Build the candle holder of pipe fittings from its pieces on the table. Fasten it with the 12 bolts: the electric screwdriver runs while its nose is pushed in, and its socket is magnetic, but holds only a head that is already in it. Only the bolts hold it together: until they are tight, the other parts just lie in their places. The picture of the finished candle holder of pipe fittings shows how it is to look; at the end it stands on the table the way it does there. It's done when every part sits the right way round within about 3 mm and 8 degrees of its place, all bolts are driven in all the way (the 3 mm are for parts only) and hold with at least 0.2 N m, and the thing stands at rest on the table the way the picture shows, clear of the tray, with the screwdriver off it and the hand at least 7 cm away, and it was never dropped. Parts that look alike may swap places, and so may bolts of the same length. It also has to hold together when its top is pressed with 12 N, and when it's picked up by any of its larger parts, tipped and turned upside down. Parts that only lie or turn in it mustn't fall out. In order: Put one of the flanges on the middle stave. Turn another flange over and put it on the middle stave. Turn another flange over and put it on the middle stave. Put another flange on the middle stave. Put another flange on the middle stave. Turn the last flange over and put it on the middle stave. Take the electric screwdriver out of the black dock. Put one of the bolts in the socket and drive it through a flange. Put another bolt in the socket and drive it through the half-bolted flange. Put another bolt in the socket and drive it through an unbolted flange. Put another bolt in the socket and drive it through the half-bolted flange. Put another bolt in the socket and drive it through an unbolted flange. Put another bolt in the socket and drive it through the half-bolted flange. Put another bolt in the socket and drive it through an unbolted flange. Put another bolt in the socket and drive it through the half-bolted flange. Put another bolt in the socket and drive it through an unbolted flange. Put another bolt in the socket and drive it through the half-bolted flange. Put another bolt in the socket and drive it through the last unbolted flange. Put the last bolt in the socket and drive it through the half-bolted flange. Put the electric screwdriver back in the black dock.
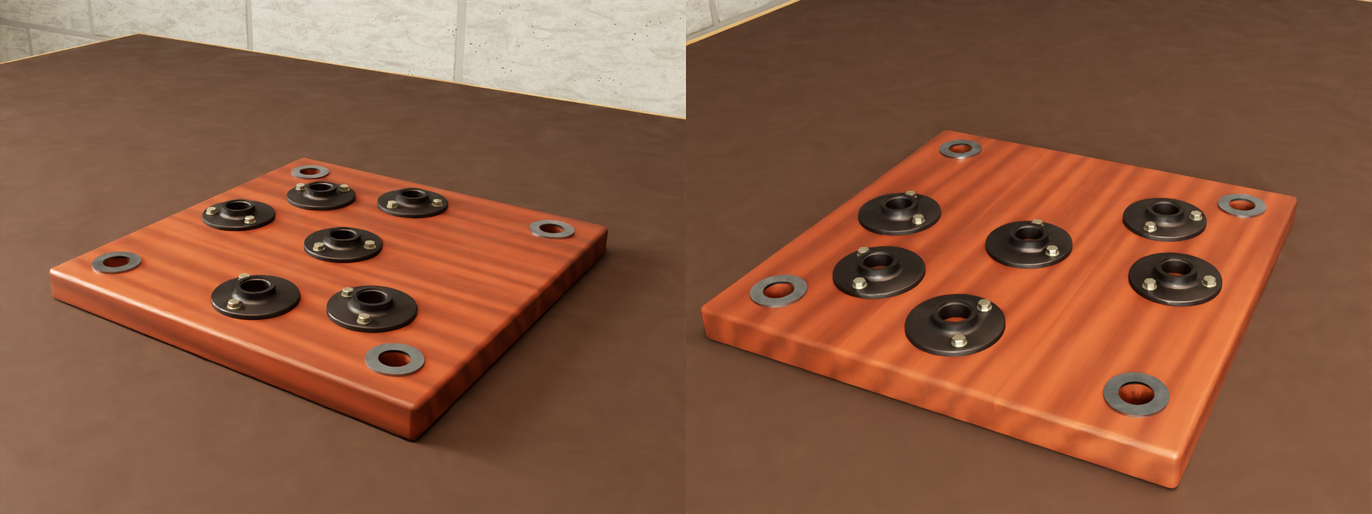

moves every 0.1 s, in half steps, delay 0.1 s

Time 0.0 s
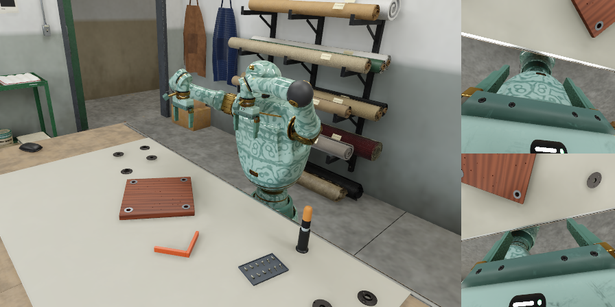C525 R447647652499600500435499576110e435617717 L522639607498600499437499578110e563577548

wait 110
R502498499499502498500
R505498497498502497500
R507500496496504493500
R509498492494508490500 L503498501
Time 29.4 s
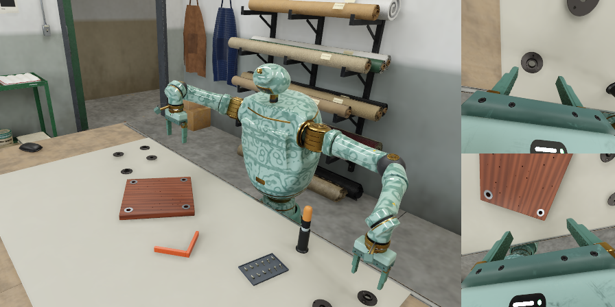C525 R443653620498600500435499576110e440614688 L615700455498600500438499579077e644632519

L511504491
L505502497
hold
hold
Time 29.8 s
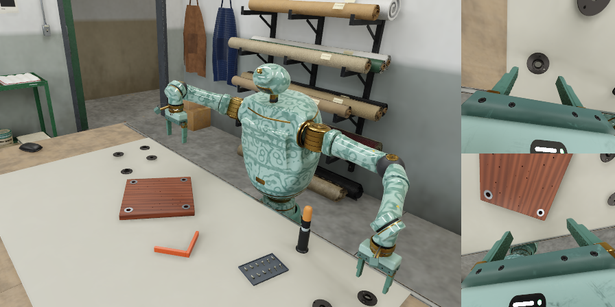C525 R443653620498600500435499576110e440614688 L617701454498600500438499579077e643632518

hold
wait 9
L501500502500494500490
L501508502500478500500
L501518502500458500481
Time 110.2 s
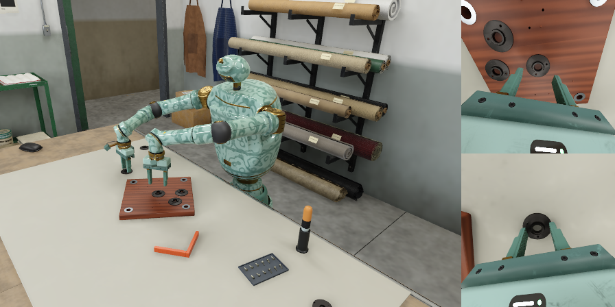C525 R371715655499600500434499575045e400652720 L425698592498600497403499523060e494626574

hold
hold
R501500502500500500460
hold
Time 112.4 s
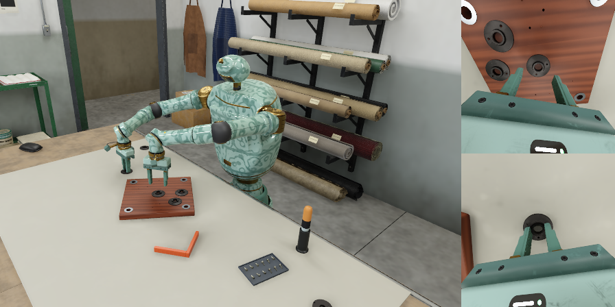C525 R372715656499600500433499574027e400652721 L426697591498600497403499524060e496625572

R509438488500474500500 L556468477499516498500
R518438476500462500500 L572462469499520498500
R532462456500450500500 L582458466502522499500
R544484440500442500500 L589458467502522499500
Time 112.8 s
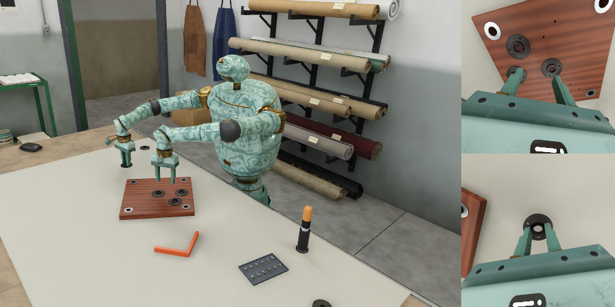C525 R374703651499600499417499556027e399648717 L439690586498600497407499537060e509618561

R552496426500438500500 L588458468501522497500
R555500419500436500500 L585456471501522497500
R555500419500436500500 L587456470501522497500
R553498420498436501500 L590456468501522497500
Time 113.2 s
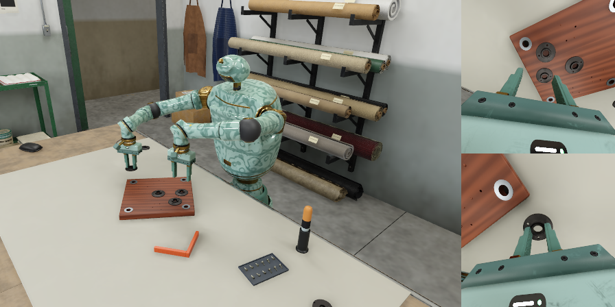C525 R385703634500600499401500511027e401650702 L459681579497600498415499552060e529613552

R555498419498434501500 L589456467501522497500
R555496424498436501500 L587456466501522497500
R549496432498444501500 L584456465501522497500
R540496442500452500500 L581456464501522497500
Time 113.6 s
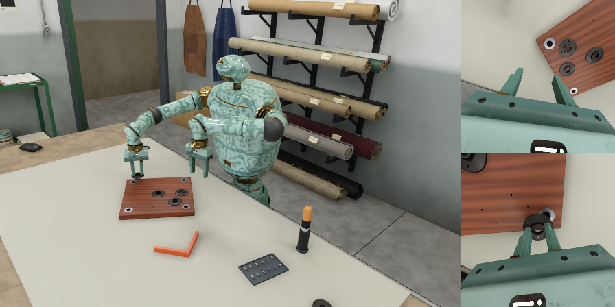C525 R395702618500600498406499467027e404651690 L476672572497600498423499564060e544611549

R530498457500462500500 L575458466501522497500
R520498470498474501500 L565464472501518497500
R511498482498484501500 L547474482501514497500
R506498490500492500500 L532482488501510497500
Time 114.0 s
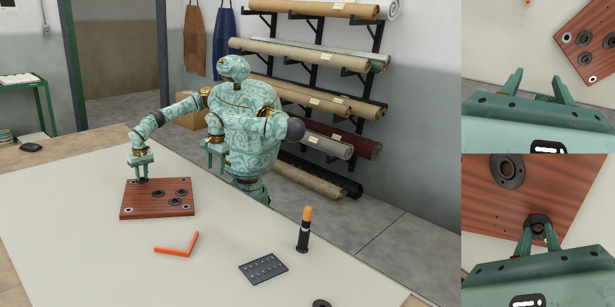C525 R402702606500600498420499439027e410652679 L493663564497600499435499576060e565611549

R502498496500496500500 L521488492499506498500
L513494495
hold
R501498502
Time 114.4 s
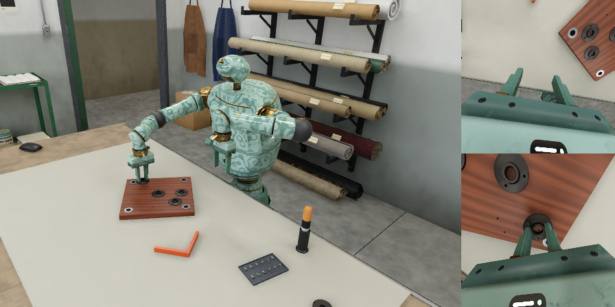C525 R403702605500600498422499437027e410652678 L497661562498600499438499579060e568611549

hold
L501498502
hold
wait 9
R500506500
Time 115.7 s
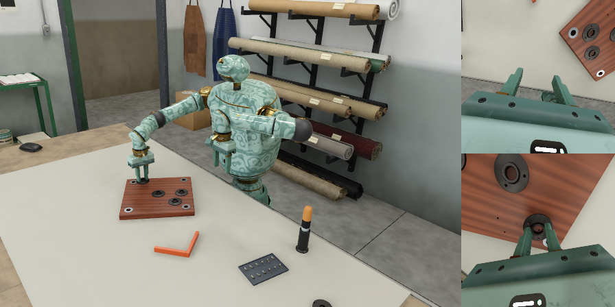C525 R403702605500600498422499437027e410652678 L497661562498600499438499579060e568611549

R498522501500502500500
R498530501497504499500
R498526501
R499516503
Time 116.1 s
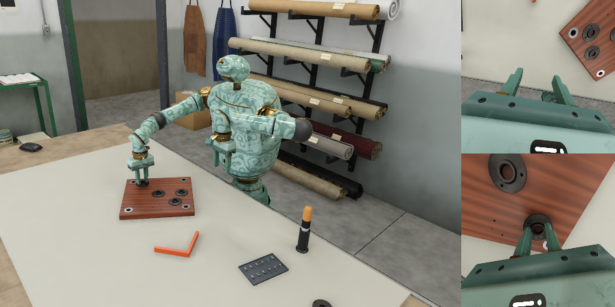C525 R402706605500600498421499438027e411654679 L497661562498600499438499579060e568611549

R501508502
R500504500
R500504500
R500504500
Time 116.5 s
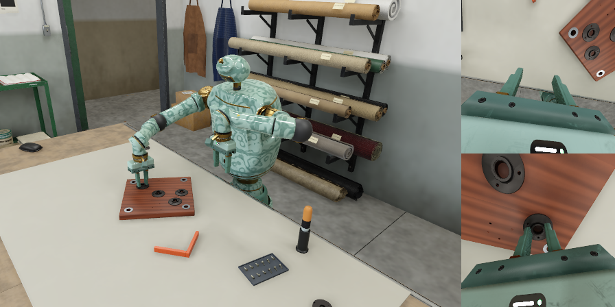C525 R402709605501600497421499439027e411656679 L497661562498600499438499579060e568611549

R498506501
R498506501
hold
hold
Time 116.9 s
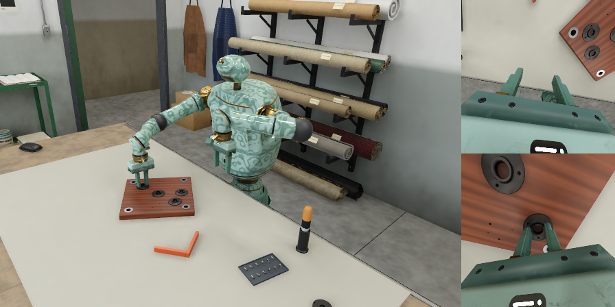C525 R402709605500600497421499438027e411656679 L497661562498600499438499579060e568611549

hold
hold
hold
hold
hold
R498506501
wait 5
R498506501500502500515
R498504501500502500513
hold
hold
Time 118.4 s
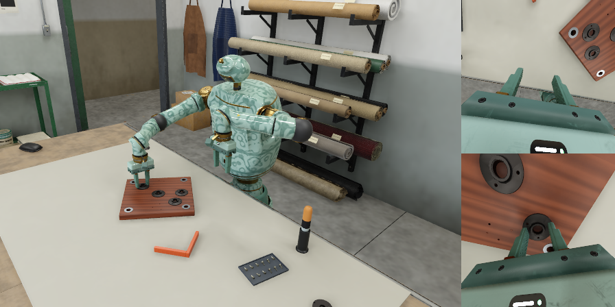C525 R402710605501600498421499439040e411656679 L497661562498600499438499579060e568611549

hold
R500500500
R500498500500500500507
R500486500
R499472498500500500516
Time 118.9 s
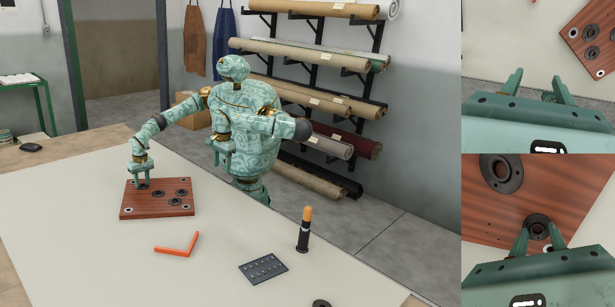C525 R402709605501600498421499439047e411656678 L497661562498600499438499579060e568611549

R501460497
R502456499500500500504
R502464499
R502474499
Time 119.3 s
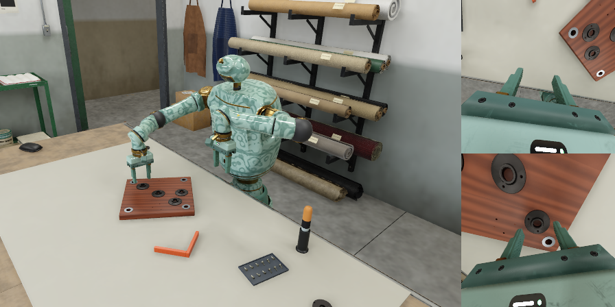C525 R402700605501600498421499439060e410651678 L497661562498600499438499579060e568611549

R501486502
hold
hold
hold
hold
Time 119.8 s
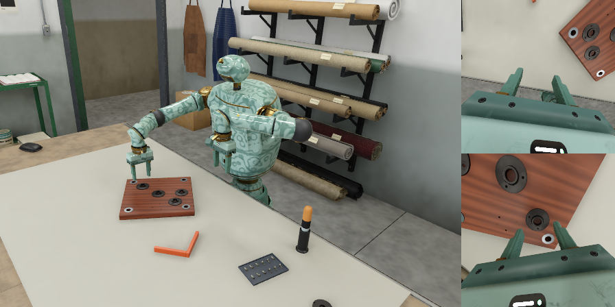C525 R402699605501600498421499439060e410650678 L497661562498600499438499579060e568611549

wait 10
R501500506500502500504
R498500524500508500500
R492502551500516500500
R486502575500526500500
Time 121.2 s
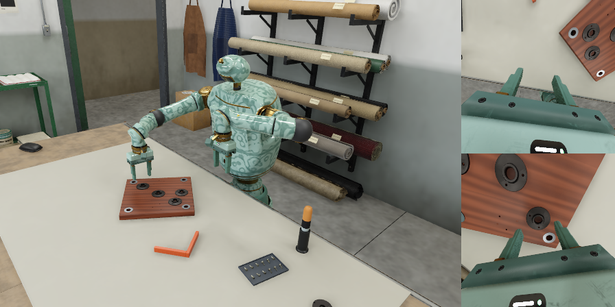C525 R402699609500600498418499443064e407650684 L497661562498600499438499579060e568611549

R483502591500532500500
R481502599500534500500
R480502604501536497504
R478502605501536497500
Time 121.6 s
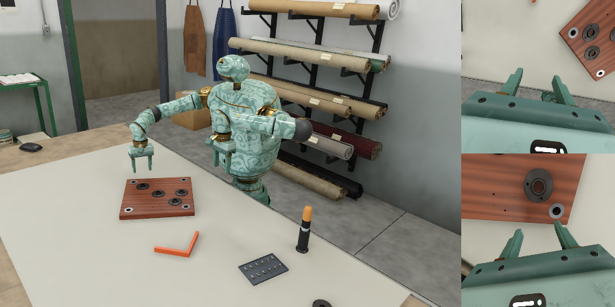C525 R397699629499600497407498464064e400650706 L497661562498600499438499579060e568611549

R480504604502536499500
R483502602502536499500
R484500600502536499500
R481500603502536499500
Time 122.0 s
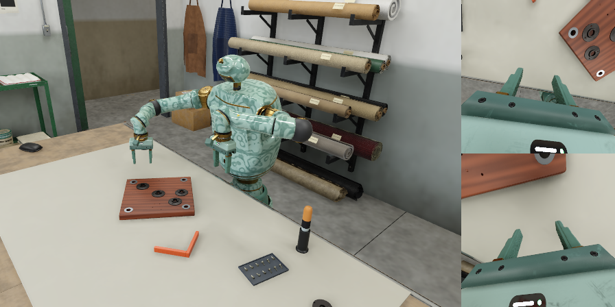C525 R393700650499600497401499488068e399648723 L497661562498600499438499579060e568611549

R480500604501536497505
R481498603501536497500
R483498602502536499500
R480500602502536499500
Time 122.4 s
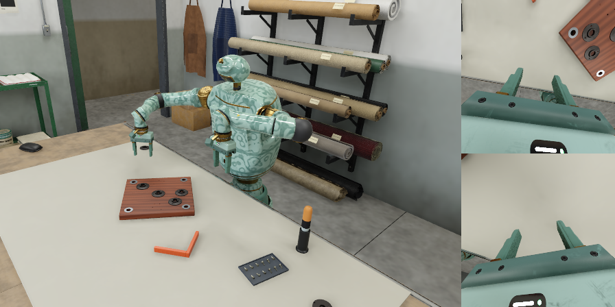C525 R389700676499600498402499519073e405642749 L497661562498600499438499579060e568611549

R480502602502536499500
R480502602502536499500
R482500601500536500504
R481496599500534500500
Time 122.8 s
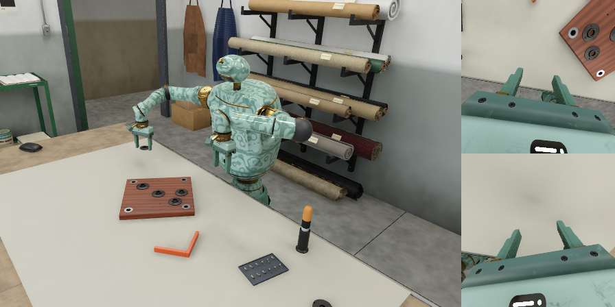C525 R385701699499600499411500546073e415634766 L497661562498600499438499579060e568611549

R478496598503534501500
R480500597502534499500
R483502591500532500500
R487500573500526500500
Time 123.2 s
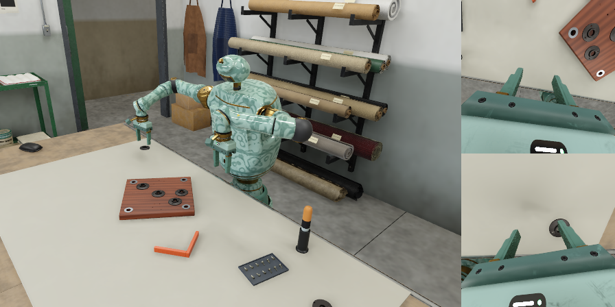C525 R381700718499600499424500565077e423628774 L497661562498600499438499579060e568611549

R491498552501518502503
R497500534501512502500
R499502522500508500496
hold
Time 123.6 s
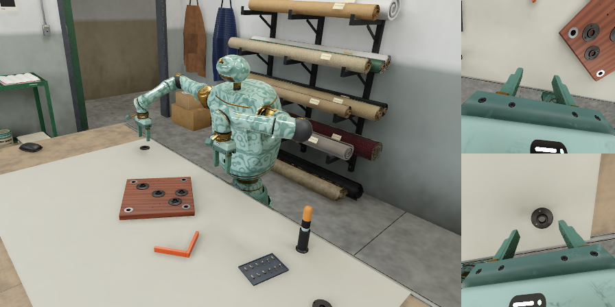C525 R379701731498600499435499576079e429622779 L497661562498600499438499579060e568611549

hold
R500498500
hold
hold
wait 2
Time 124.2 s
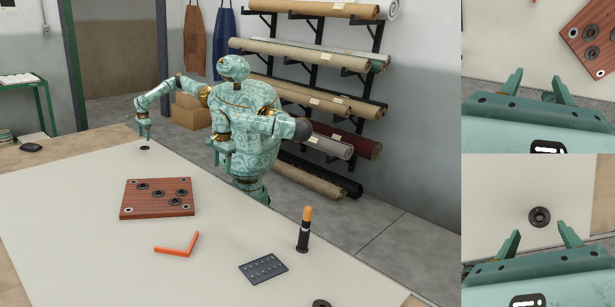C525 R379701732498600499436499577076e429622779 L497661562498600499438499579060e568611549

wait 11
R500500500500502500491
R500510500500516500500
R501520502500536500479
R500528504500554500500
R500534504500566500492
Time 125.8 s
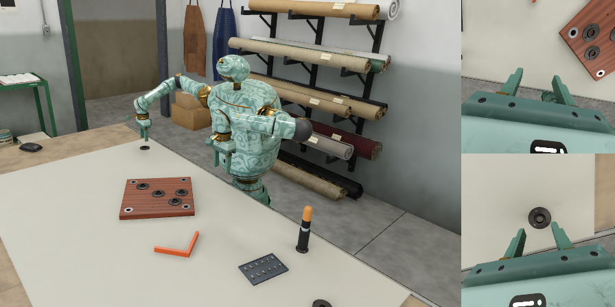C525 R379703732499600500447499585049e428623778 L497661562498600499438499579060e568611549

R500532504500556500500
R500528504500538500500
R499526503500520500500
R501526502500508500500
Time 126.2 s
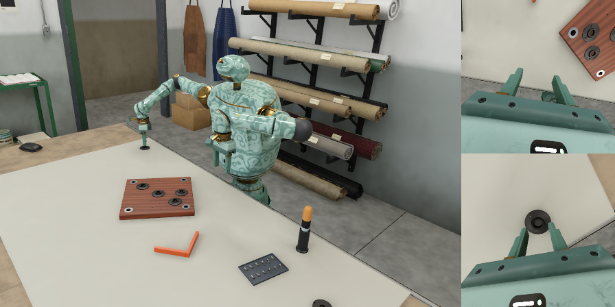C525 R379710733499600500486499599041e427624777 L497661562498600499438499579060e568611549

R500520500
R498512501
R498508501
R500504500500500500460
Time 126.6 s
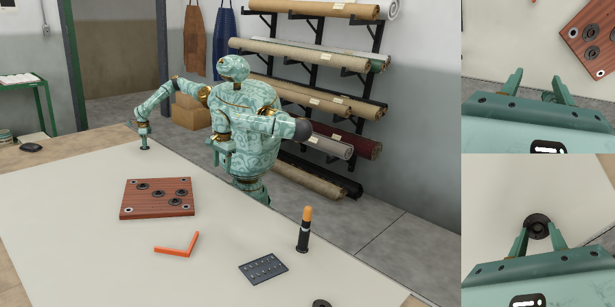C525 R379715733499600500489499599041e425626776 L497661562498600499438499579060e568611549

hold
hold
hold
hold
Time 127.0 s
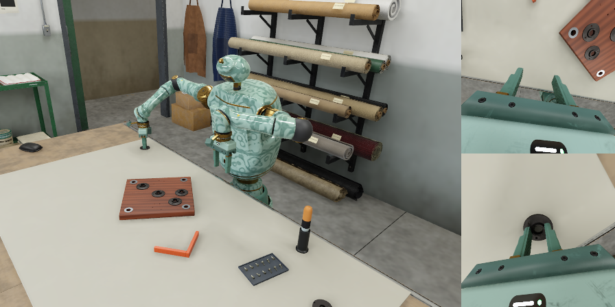C525 R379715733499600501489499599027e425626776 L497661562498600499438499579060e568611549

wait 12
R501486502500496500500
R501464502500492500500
R506446490500484500500
R514438473500474500500
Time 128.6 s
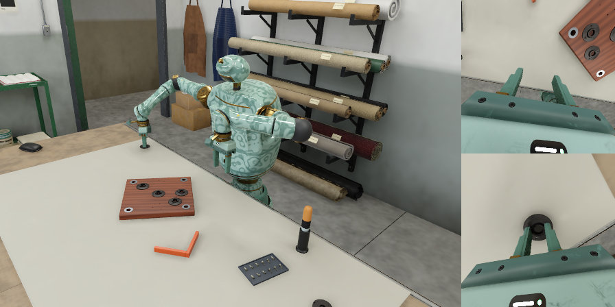C525 R379710733499600501485499599027e427624777 L497661562498600499438500579060e568611549

R523456445500466500500
R531480417500460500500
R534496406500456500500
R534500406499454498500
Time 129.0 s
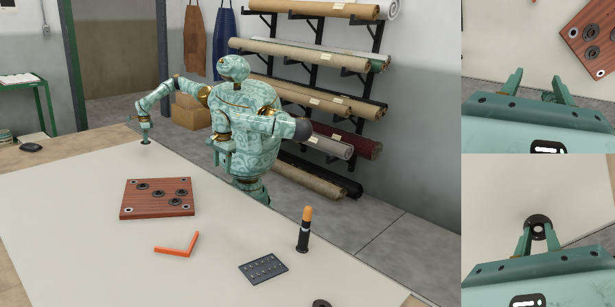C525 R384703721498600501462499592027e425625776 L497661562498600499438500579060e568611549

R534500406499454498500
R534498404500456500500
R534496404498456501500e455542438
R534496404498454501500
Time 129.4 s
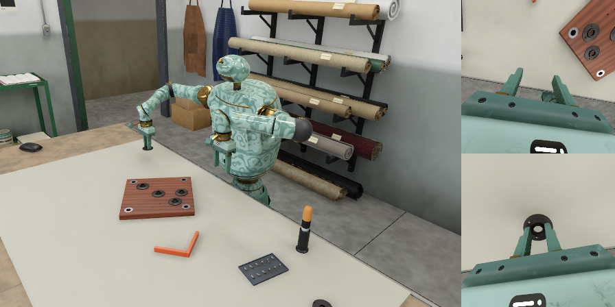C525 R390703700499600500432499574027e415635766 L497661562498600499438500579060e568611549

R534496404498454501500
R535498405499456498500
R536498403499456498500
R535498401500454500500
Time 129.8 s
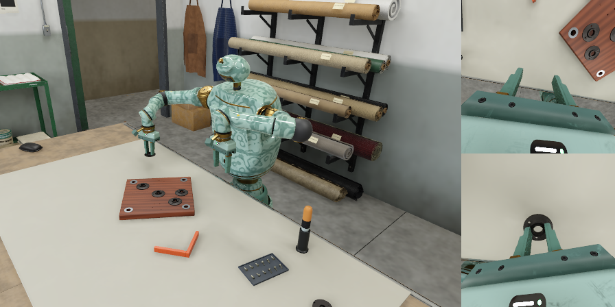C525 R398702676499600499409500542027e404646744 L497661562498600499438500579060e568611549

R536498403498456501500
R540500405498456501500
R538502406498454501500
R533502409498454501500
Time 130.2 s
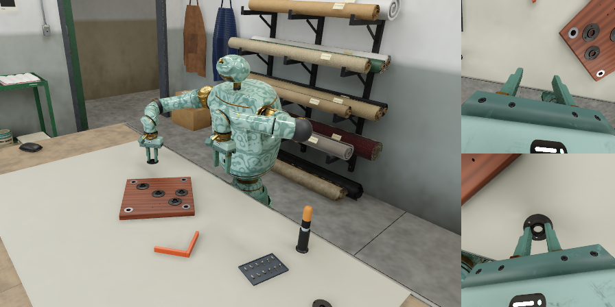C525 R406702653499600499400499508027e400652722 L497661562498600499438500579060e568611549

R533500405498456501500
R535498401500456500500
R534500404500456500500
R530502413498460501500
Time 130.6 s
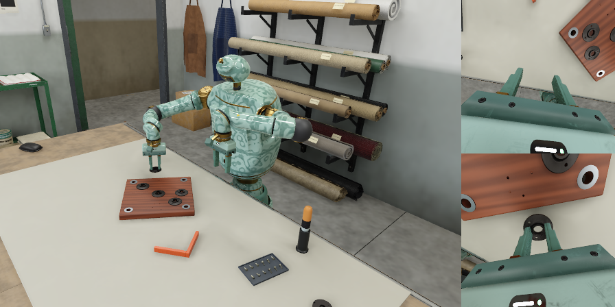C525 R414703631500600499404500473027e403654699 L497661562498600499438500579060e568611549

R524498433497470502500
R518496455497478499500
R512496472497486499500
R507498484498490501500
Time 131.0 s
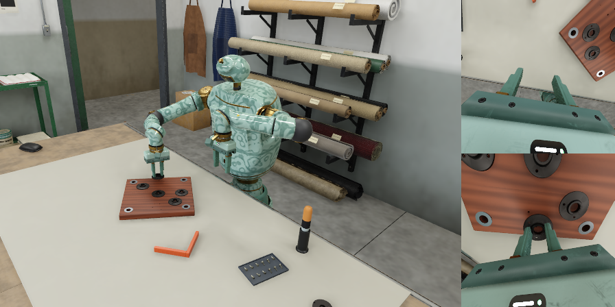C525 R418703618500600499411499454027e406655689 L497661562498600499438500579060e568611549

R503498494
hold
hold
hold
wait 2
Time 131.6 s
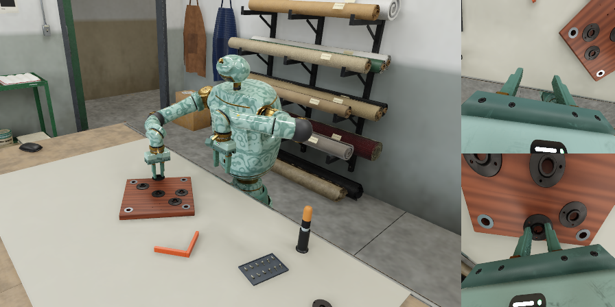C525 R419702616500600498413499450027e407655687 L497661562498600499438499579060e568611549

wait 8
R502500499
R502512499
R503526501e508526502
R503526501499502498500
R504520502
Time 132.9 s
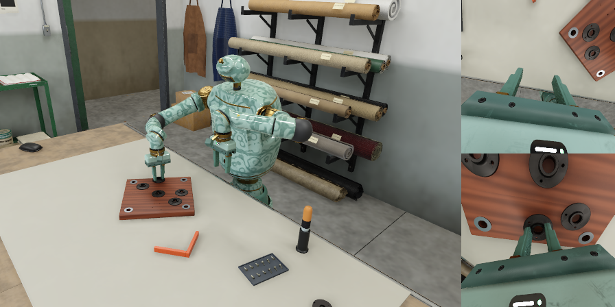C525 R420707615501600498413500451027e408659687 L497661562498600499438499579060e568611549

R501512502
R499506503
R500502500
R500504500
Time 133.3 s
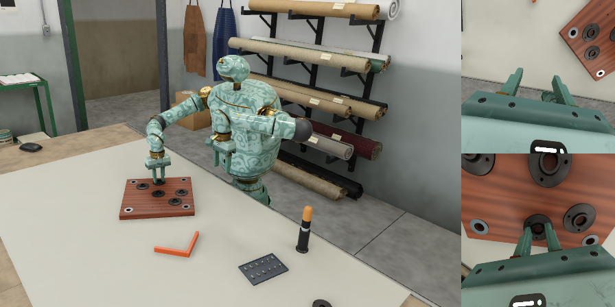C525 R420709616501600498413499451027e409661688 L497661562498600499438499579060e568611549

hold
R503504501
hold
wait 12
R503504501501500497515
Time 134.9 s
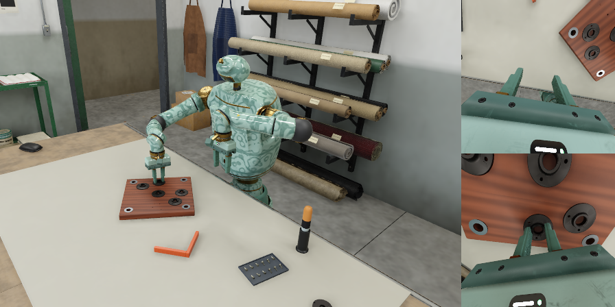C525 R420709616500600498413499451027e409661688 L497661562498600499438499579060e568611549

R503504501501500497513
R501502502
hold
hold
hold
